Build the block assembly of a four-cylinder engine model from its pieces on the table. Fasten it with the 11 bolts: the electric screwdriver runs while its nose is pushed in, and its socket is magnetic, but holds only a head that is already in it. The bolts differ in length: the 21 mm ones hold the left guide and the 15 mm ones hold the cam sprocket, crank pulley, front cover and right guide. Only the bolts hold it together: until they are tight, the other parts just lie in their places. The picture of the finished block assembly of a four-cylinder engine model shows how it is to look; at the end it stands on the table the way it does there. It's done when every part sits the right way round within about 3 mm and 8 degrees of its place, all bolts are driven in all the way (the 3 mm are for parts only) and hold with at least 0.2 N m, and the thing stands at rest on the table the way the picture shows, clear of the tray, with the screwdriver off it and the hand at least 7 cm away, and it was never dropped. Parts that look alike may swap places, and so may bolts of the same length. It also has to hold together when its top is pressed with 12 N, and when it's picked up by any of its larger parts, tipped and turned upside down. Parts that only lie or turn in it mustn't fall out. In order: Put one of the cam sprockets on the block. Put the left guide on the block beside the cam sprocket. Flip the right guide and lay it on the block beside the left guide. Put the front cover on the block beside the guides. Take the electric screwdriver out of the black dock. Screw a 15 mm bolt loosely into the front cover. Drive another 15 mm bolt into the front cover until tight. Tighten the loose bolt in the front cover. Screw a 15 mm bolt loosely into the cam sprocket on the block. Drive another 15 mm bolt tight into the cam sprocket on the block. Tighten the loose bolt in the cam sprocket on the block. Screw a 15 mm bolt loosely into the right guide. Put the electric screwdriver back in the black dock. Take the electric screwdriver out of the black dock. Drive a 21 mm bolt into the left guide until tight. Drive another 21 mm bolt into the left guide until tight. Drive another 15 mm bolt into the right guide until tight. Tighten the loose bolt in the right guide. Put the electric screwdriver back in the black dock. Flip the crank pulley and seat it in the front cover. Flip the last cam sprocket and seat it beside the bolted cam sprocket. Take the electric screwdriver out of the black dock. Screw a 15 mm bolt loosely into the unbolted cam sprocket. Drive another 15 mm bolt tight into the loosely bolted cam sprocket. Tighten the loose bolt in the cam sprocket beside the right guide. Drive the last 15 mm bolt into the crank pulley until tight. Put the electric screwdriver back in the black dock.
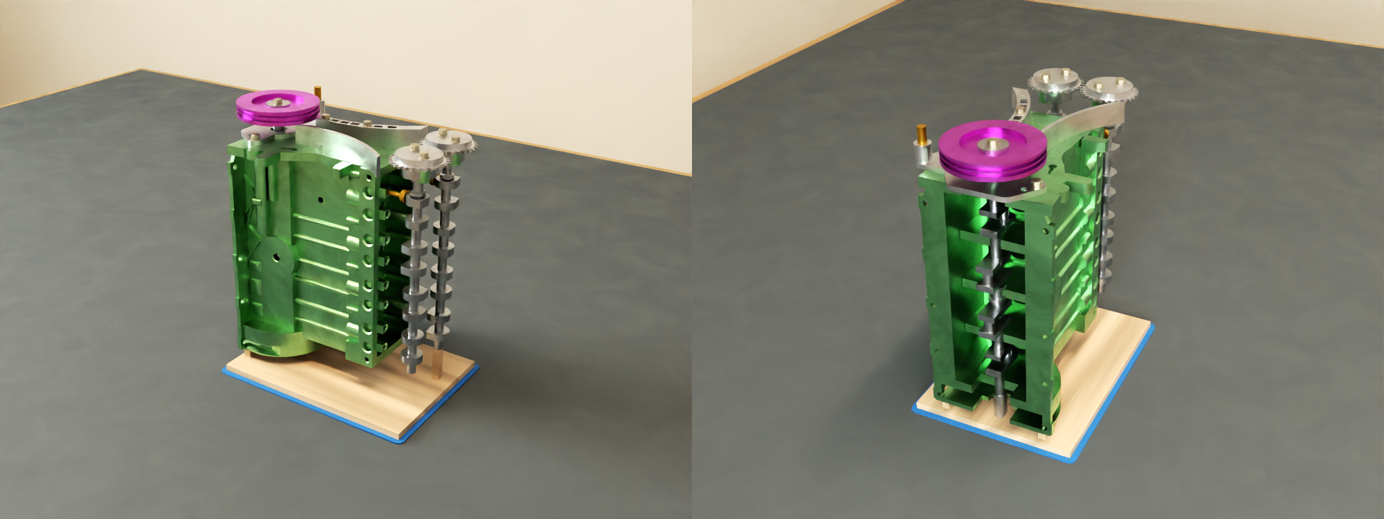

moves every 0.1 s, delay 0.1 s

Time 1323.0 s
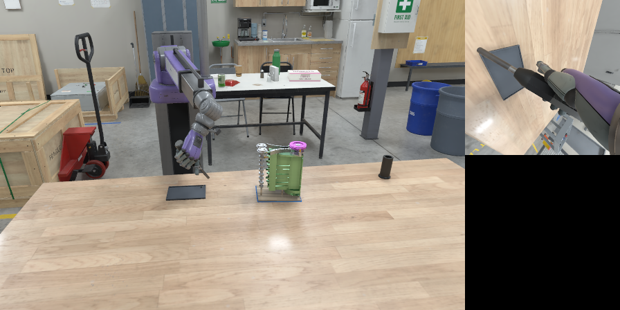C525 R446635520428567518519544412000t565596579i521544588m505535582r489532577l472539573e464583556

R474518479512495484500
R474521477512495484500
R477524478511495485500
R484524480509496487500
R489522483507497489500
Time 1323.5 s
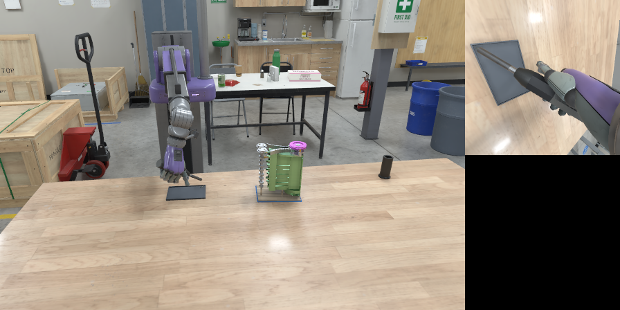C525 R436647510445578528538554425000t565596579i521544588m505535582r489532577l472539573e444588537

R495519490505499492500
R498515497
R501510501
hold
hold
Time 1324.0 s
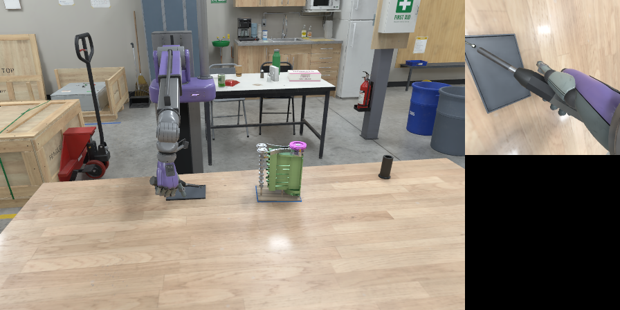C525 R434656506451581532544555429000t565596579i521544588m505535582r489532577l472539573e441594532

hold
hold
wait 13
R500500501500499499500
R500501501
R500502501
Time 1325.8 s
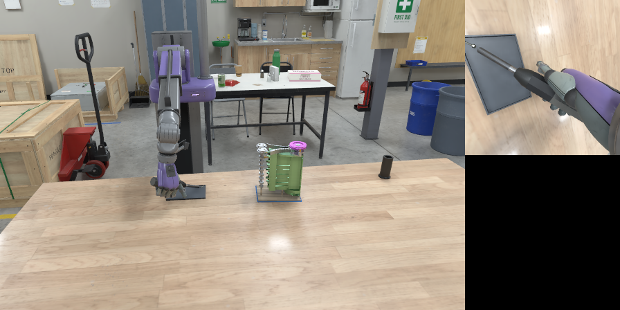C525 R435656506451581532545555429000t565596579i521544588m505535582r489532577l472539573e440594532

hold
hold
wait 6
R499499501
hold
R500499501
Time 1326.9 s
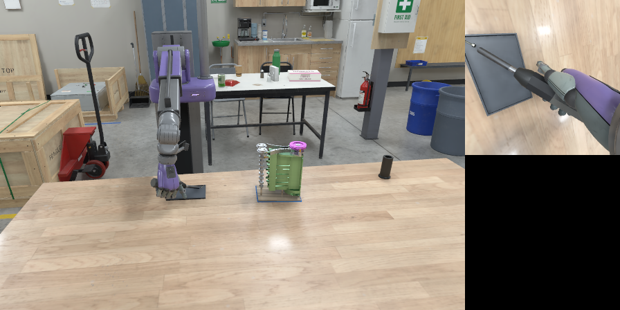C525 R435657506451581532545555429000t565596579i521544588m505535582r489532577l472539573e440595532

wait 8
R499499500
hold
hold
hold
hold
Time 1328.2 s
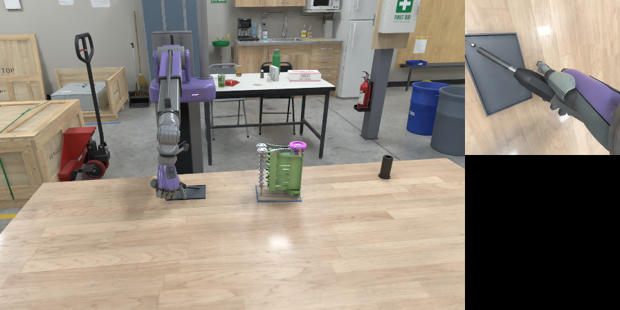C525 R435658506451581532545555429000t565596579i521544588m505535582r489532577l472539573e440595532

hold
hold
hold
hold
R500499501
hold
hold
R500499500
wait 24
R500498501499499500500
R503497499499497500500
R507497497499495500500
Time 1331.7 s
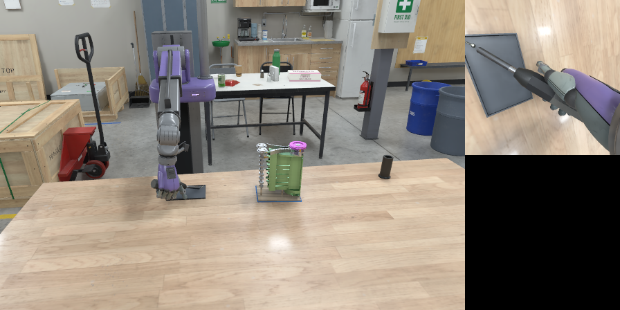C525 R435658506451581531546555430000t565596579i521544588m505535582r489532577l472539573e441595532

R507498498500496500500
R505499501
R502499504
R502498504499500500500
R502499503
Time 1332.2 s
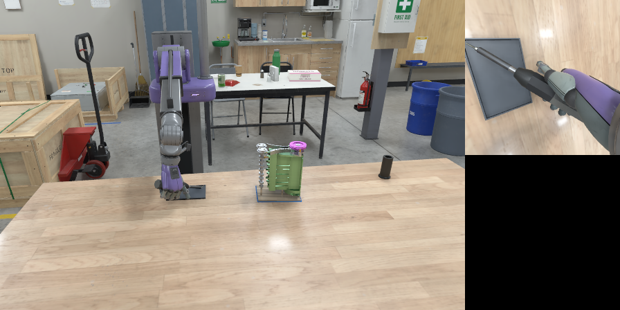C525 R438658506450581529549555432000t565596579i521544588m505535582r489532577l472539573e443596532

R501499503
hold
R500499502
R501499502
R501499502
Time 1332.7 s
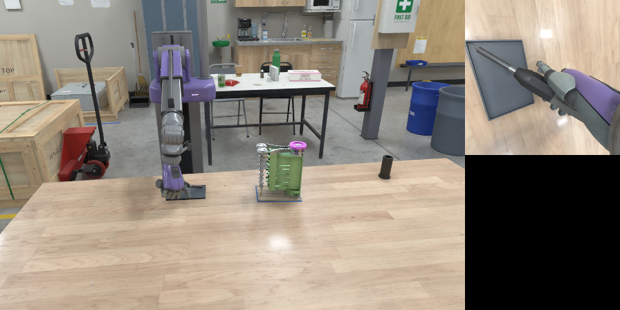C525 R438658507450581529549555432000t565596579i521544588m505535582r489532577l472539573e443596533

R500499502
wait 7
R500498501
hold
R500497501
R500497501498499501500
R501498500495497497500
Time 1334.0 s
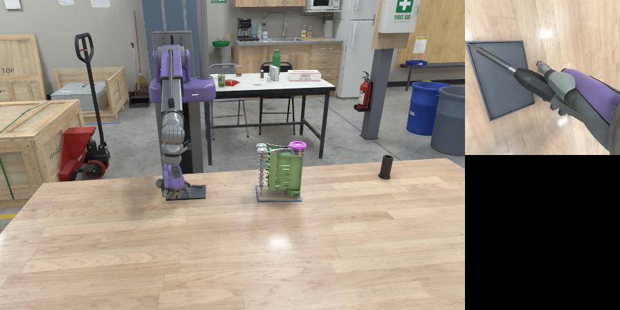C525 R439658507450581529549555432000t565596579i521544588m505535582r489532577l472539573e444595533

R502500498492494491500
R503501498490492488500
R503501497489491487500
R504501498489491487500
R504501498490491486500
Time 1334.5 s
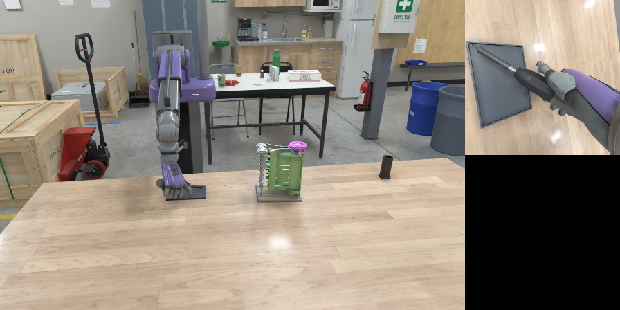C525 R440659505461591512564536432000t565596579i521544588m505535582r489532577l472539573e436596540

R504501498490491486500
R504500497489491486500
R504500498489491486500
R504499498489491486500
R504499498489491486500
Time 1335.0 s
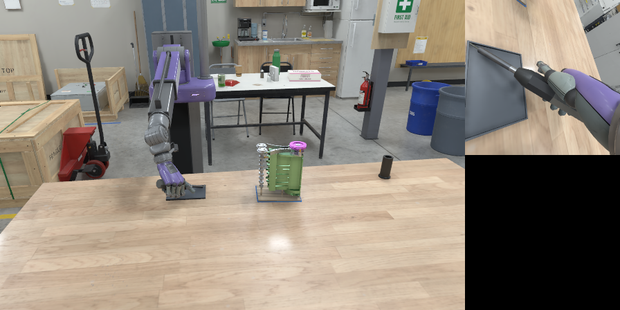C525 R443660502483598492579509439000t564596579i521544588m505535582r489532577l472539573e426601545

R504499498489491486500
R504499499490491486500
R504498498490491486500
R504498498490492486500
R504498498489492486500
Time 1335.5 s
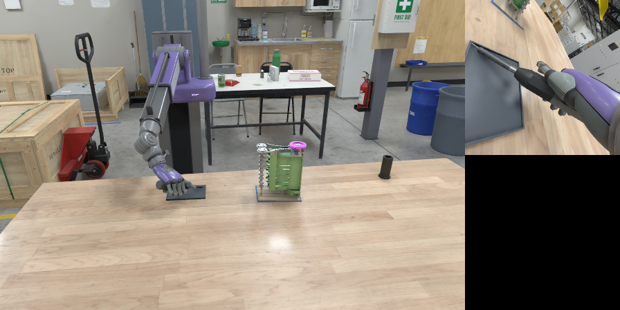C525 R447660500507596474585480452000t565596579i521544588m505535582r489532577l472539573e416609547

R504497499489492486500
R503497499489492487500
R503497499490492487500
R504497498490492486500
R503497499490492486500
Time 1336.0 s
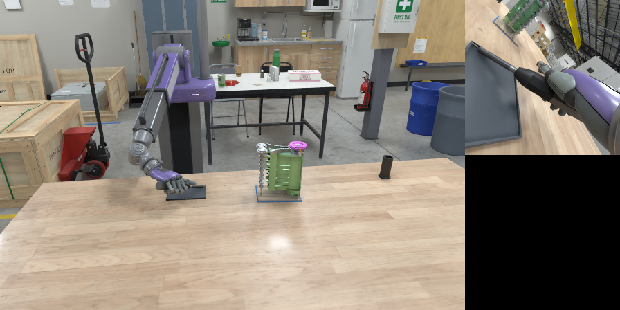C525 R450659498533586461583454469000t565596579i521544588m505535581r489532577l472539573e409619546

R503496499489492486500
R503495500489492487500
R503496500490493487500
R502499500495495490500
R500502500500498494500
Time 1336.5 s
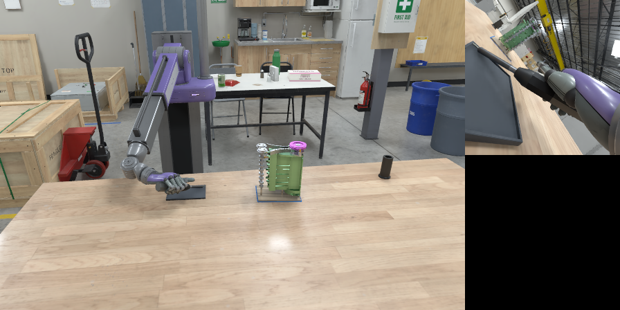C525 R452657497555570454574434487000t565596579i521544588m505535581r489532577l472539573e405629544

R499504501503499497500
R499503501503500498500
R500501501
hold
R501498502500500500500
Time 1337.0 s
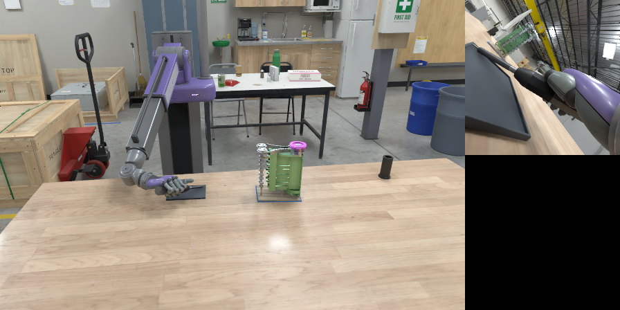C525 R453659497561566456569429487000t565596579i521544588m505535581r489532577l472539573e404633542

hold
hold
hold
hold
hold
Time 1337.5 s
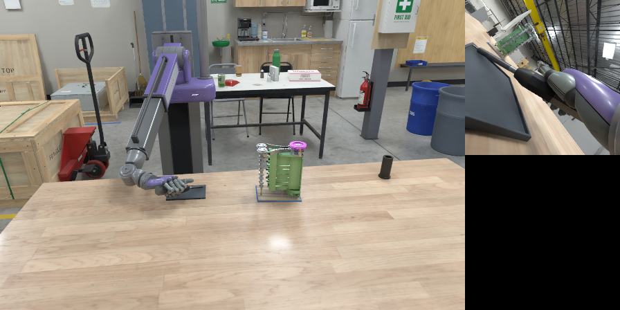C525 R453658497561566456569428487000t565596579i521544588m505535581r489532577l472539573e404633542

hold
R500498501
R499494500
R497488498
R496482496
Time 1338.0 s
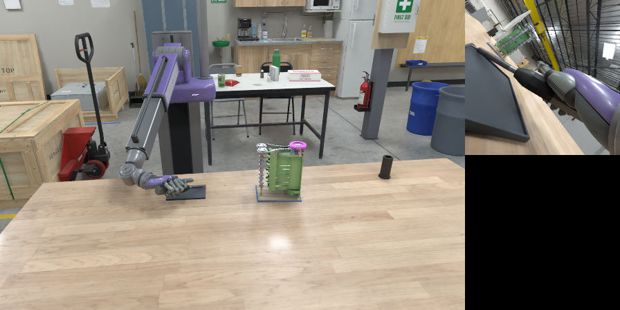C525 R452657497561566456569428487000t565596579i521544588m505535581r489532577l472539573e403632542

R495482496
R497487498
hold
hold
hold
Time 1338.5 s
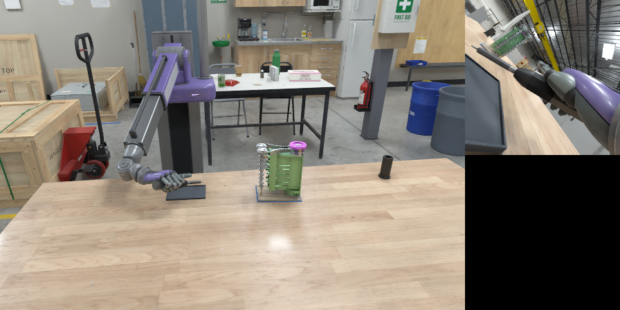C525 R451652495561566456569428487000t565596579i521544588m505535581r489532577l472539573e403628541

R499498501501500501500
hold
hold
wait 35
R501497501
R504491502501499502500
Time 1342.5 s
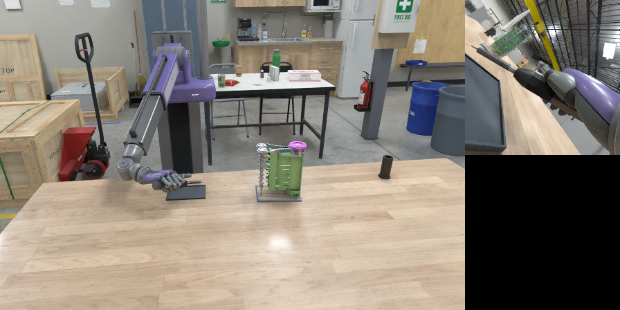C525 R451652495560567456569429487000t565596579i521544588m505535581r489532577l472539573e403627541

R510484504501497505500
R517476506501496508500
R523470507502495511500
R528464509503494515500
R533460510503495518500
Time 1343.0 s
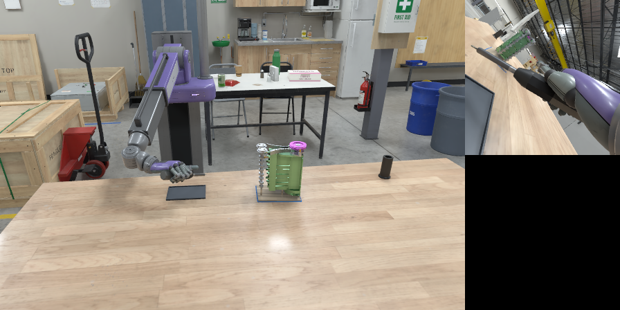C525 R459643498554575461578438490000t565596579i521544588m505535581r489532577l472539573e409616540

R536457510503497519500
R538454509502499519500
R537453507501502519500
R537453505500504518500
R538453504498505517500
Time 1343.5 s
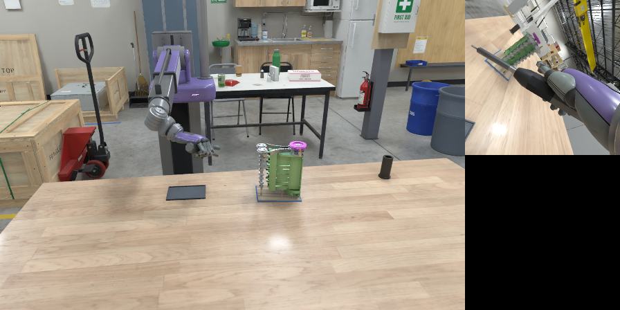C525 R476623501528590465594467490000t565596579i521544588m505535581r489532577l472539573e430585543

R539454503497505516500
R540456503495506515500
R541458501493506514500
R543460501491505514500
R544463500490504514500
